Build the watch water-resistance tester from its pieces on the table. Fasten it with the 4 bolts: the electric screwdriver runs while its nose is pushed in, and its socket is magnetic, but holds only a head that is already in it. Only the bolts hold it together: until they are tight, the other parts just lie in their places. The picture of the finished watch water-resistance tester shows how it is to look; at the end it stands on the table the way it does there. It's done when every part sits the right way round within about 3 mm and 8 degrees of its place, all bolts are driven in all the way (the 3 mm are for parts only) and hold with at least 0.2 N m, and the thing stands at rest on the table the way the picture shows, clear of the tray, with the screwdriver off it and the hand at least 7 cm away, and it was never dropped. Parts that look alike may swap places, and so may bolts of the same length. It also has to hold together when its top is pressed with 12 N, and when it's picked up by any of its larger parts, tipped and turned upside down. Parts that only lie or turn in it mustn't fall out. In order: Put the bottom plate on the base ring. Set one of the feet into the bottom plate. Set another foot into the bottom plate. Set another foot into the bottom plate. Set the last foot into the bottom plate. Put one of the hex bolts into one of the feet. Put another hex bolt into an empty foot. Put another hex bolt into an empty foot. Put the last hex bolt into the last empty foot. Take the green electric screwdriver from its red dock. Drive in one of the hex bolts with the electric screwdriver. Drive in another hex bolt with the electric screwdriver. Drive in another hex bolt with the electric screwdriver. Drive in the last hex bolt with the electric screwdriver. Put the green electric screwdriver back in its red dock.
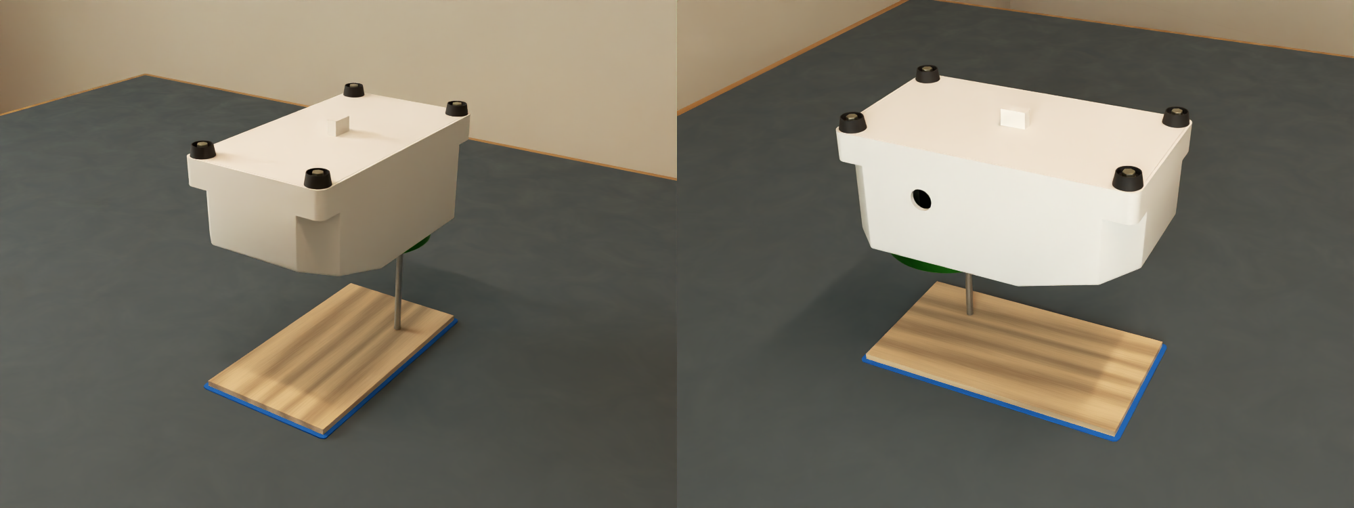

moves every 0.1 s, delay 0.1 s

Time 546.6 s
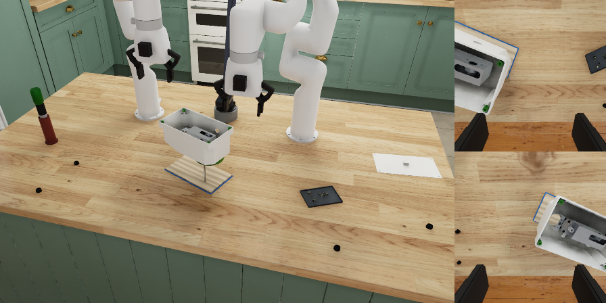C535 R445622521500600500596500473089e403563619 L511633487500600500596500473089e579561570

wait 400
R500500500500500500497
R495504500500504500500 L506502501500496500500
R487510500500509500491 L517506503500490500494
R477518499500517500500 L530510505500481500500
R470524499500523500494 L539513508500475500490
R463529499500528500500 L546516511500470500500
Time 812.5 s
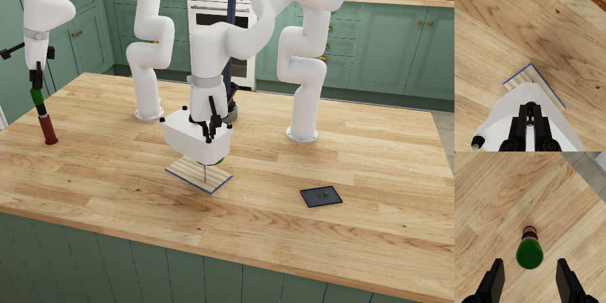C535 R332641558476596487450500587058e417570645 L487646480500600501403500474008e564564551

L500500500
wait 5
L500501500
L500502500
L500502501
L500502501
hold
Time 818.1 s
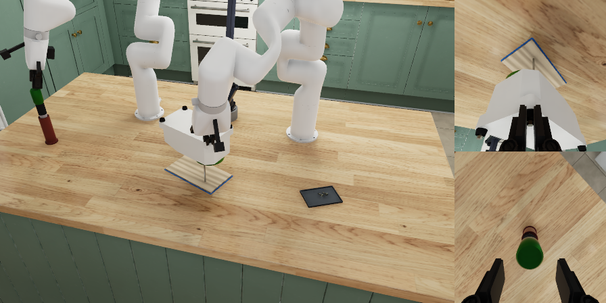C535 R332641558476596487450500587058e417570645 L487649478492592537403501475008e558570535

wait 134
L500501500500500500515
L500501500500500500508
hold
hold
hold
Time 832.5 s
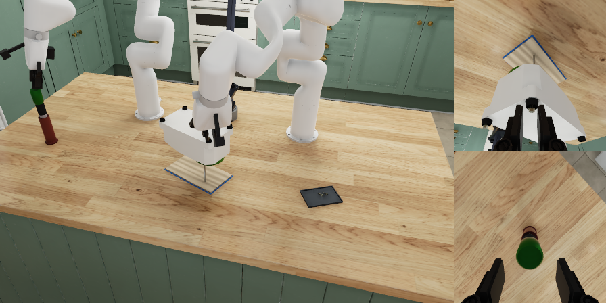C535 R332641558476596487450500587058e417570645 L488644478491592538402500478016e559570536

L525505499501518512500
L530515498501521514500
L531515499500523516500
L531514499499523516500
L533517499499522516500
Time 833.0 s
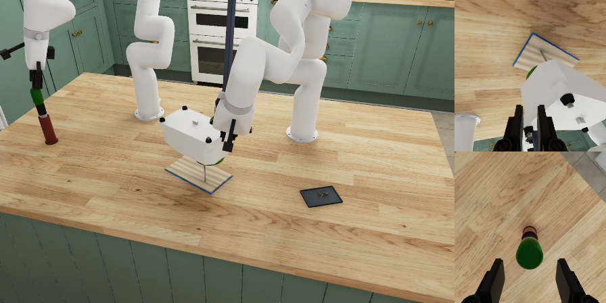C535 R332641558476596486450500587058e417570645 L502647477484589543404476513016e564567539

L532515498499522517500
L530514499498521517500
L532516499498521518500
L531515499497521518500
L531516499496521518500
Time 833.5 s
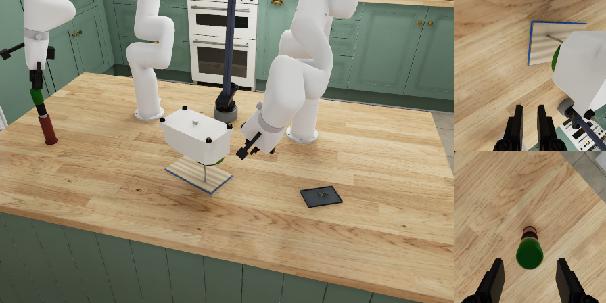C535 R332641558476596486450500587058e417570645 L520656476474583549429449549016e569566540

L532516499496521518500
L533516499496521519500
L533516499495521520500
L535517499494521520500
L534516499494520520500
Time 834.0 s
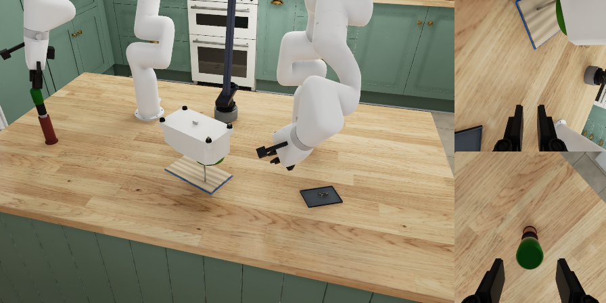C535 R332641558476596487450500587058e417570645 L537665476465577554476437574016e574568536

L533516499494520521500
L534517498493520522500
L533517498492519522500
L534517499492519522500
L535517499492518522500
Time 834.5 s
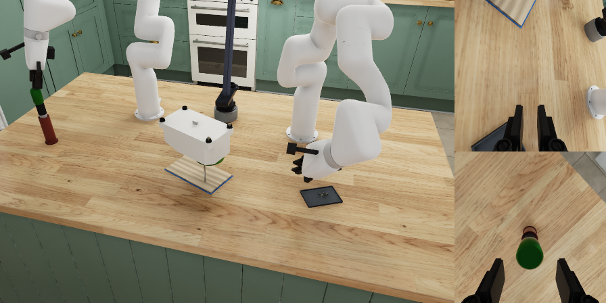C535 R332641558476596487450500587058e417570645 L556674475457568559530449581016e581572528

L533516499491517522500
L534517499491517523500
L534517498491517523500
L532519498491516522500
L529522498491513519503
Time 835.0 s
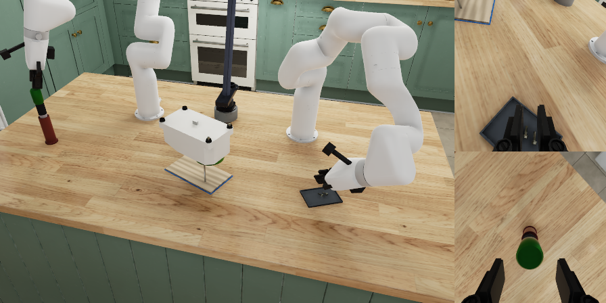C535 R332641558476596487450500587058e417570645 L574683474450558564570484570016e593582518

L518522499494508513500
L508519500497504506497
L501512500
L500505500
hold
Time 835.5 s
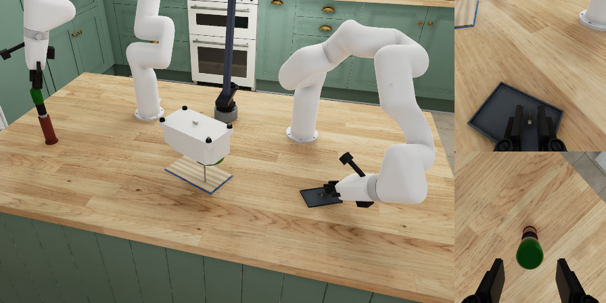C535 R332641558476596487450500587058e417570645 L581692474447554565578501563013e600591513

L500500500
L500500500
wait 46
L500501500
L500504500500499500500
L500506500500498500500
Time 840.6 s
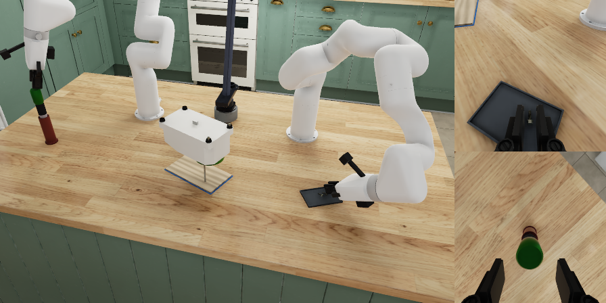C535 R332641558476596487450500587058e417570645 L581692474447554565578500563014e600590513

L500506500
L499505500500499500500
L499505500500499500500
L500505501
L500505501
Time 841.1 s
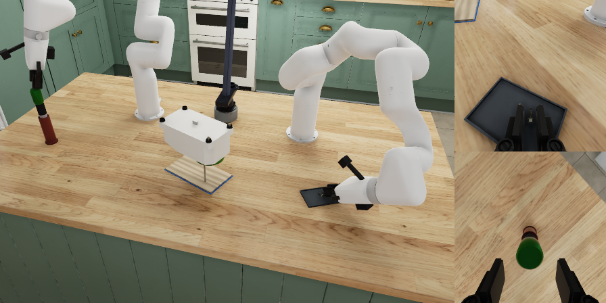C535 R332641558476596487450500587058e417570645 L581696474446554564576500565014e601592512

L499503502
L497501503
L498501502
L499502501
L500503500
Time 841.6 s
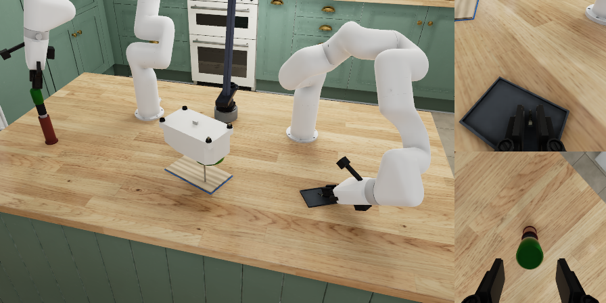C535 R332641558476596487450500587058e417570645 L580697475445554564576500565014e601592512

L500500500
hold
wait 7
L500500500500500500487
hold
hold
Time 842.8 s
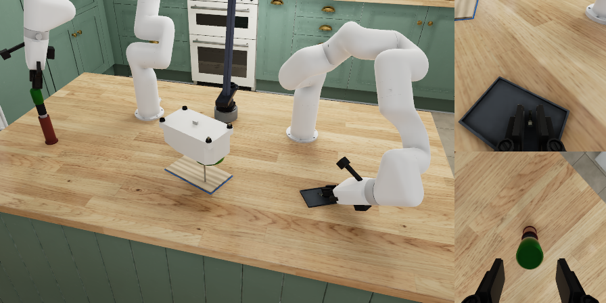C535 R332641558476596487450500587058e417570645 L580697475446554564576500565013e601592512

hold
hold
hold
hold
hold
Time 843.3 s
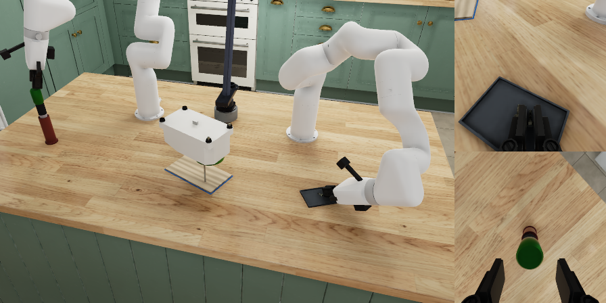C535 R332641558476596487450500587058e417570645 L580697475445554564576500565008e601592512

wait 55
L500498500
L500490500
L499481500
L497475501499500499500
L492473505498500498500
L481470509493501496500
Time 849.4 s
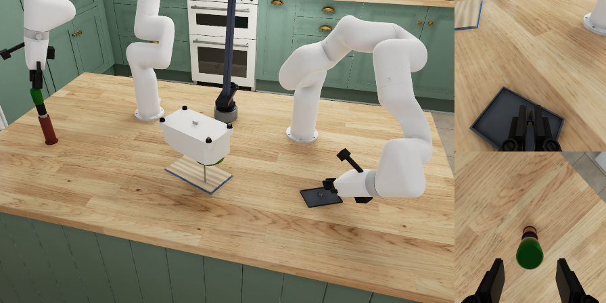C535 R332641558476596487450500587058e417570645 L579689475446556563576500565008e599587515

L471468514490501493500
L465468517488502492500
L465468518488501491500
L465467518488501491500
L465467517488502491500
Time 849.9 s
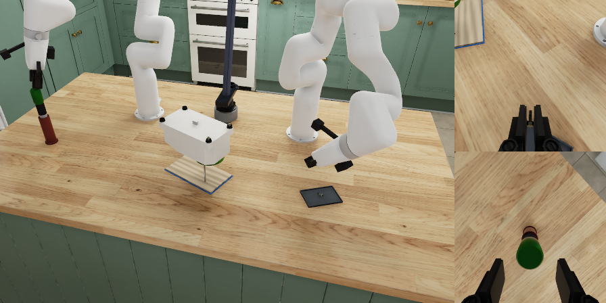C535 R332641558476596486450500587058e417570645 L563672483456573552578502563008e585568536

L466466517488502492500
L466467517488502492500
L466468517488502492500
L465469517489503492500
L463469518488504492500
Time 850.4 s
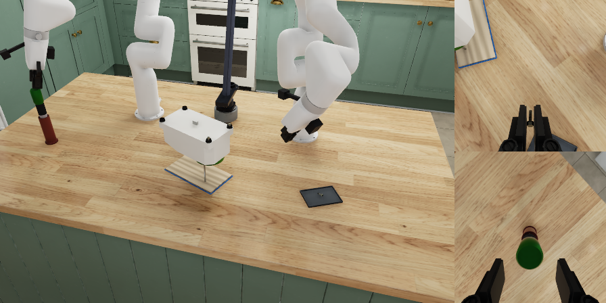C535 R332641558476596487450500587058e417570645 L544654493471589534580504559008e569562569

L461471518488506493500
L460474519489508494500e491512540
L459478519490510495500
L456481521490513496500
L456484521491515496500
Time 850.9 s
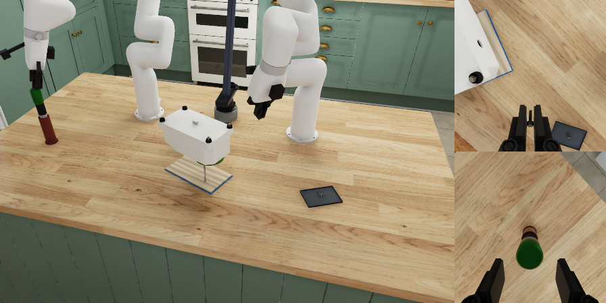C535 R332641558476596487450500587058e417570645 L523640503485597517589506546008e563567592

L457488521492517497500e502505512
L456492522493519498500
L455496523494521499500
L454499524495523499500e503498496
L455501523495524499500
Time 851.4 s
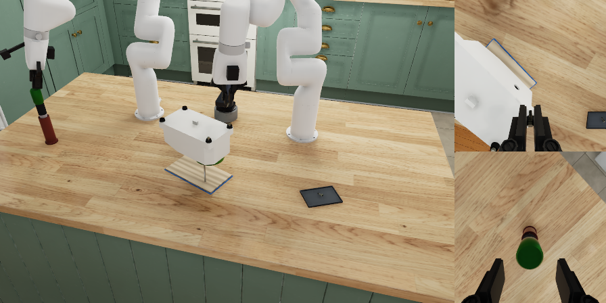C535 R332641558476596487450500587058e417570645 L498635516494600506599505510008e565569598

L454502522496525500500
L454503523497525499500e497492479
L454504523497524499500
L457504521496523499500
L464506517497520499500e493494471
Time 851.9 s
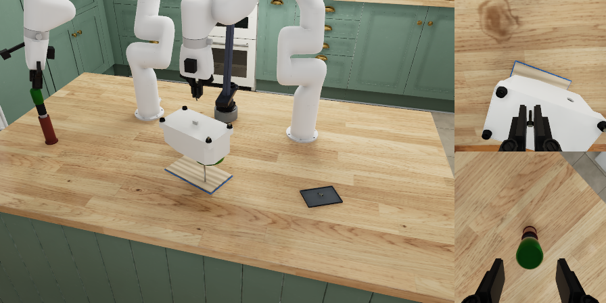C535 R332641558476596487450500587058e417570645 L474637528499600502594502465008e564565588

L476510511498513500500
L489512505499506501500
L497508500
hold
hold
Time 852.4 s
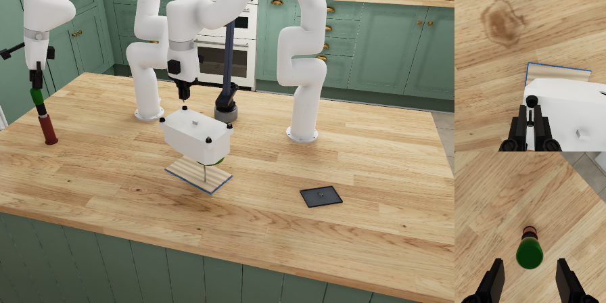C535 R332641558476596487450500587058e417570645 L465641533499600499586501449008e562563578

hold
hold
hold
hold
L500500500
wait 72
L500502500
L501504500
L501505500
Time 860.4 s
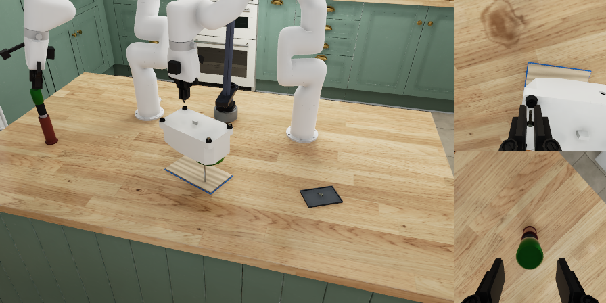C535 R332641558476596487450500587058e417570645 L465641532499600499586501450008e562563578

L500504499
L500504499
L500504500
L500504501
L500504500
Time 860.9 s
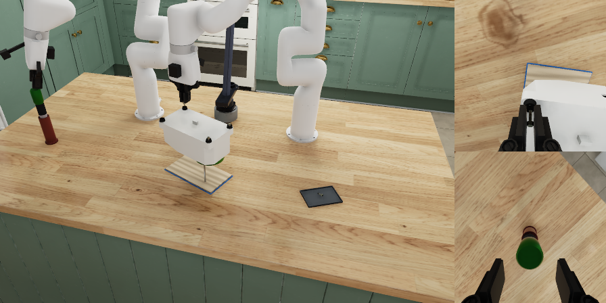C535 R332641558476596487450500587058e417570645 L465644532499600499586501450008e562563577

L500504499
L500503500
L500502500
L500502500
hold
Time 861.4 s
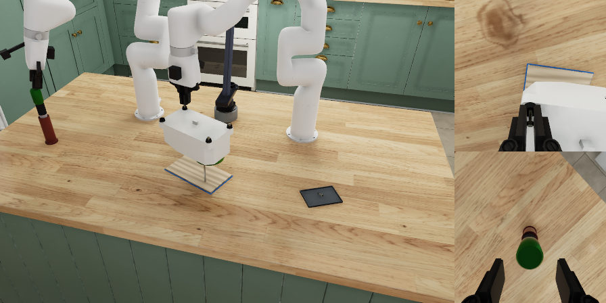C535 R332641558476596487450500587058e417570645 L465646532499600499586501450008e562563576

hold
hold
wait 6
L500501499
hold
L499502500
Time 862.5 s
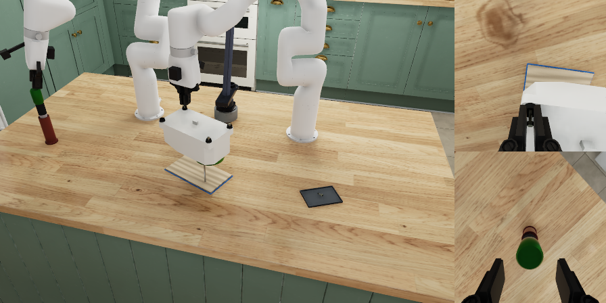C535 R332641558476596487450500587058e417570645 L465646532499600499586501450008e562563576

hold
L500501499
hold
hold
L500501500
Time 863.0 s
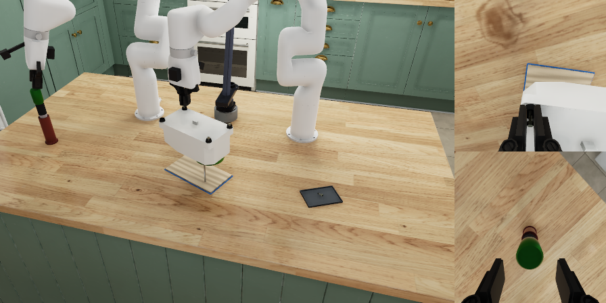C535 R332641558476596487450500587058e417570645 L465647532499600499586501450008e562563575

L500501500499500500500
L500502500497500501500
L500502501496500502500
L501501501496500503500
L501501501495500503500
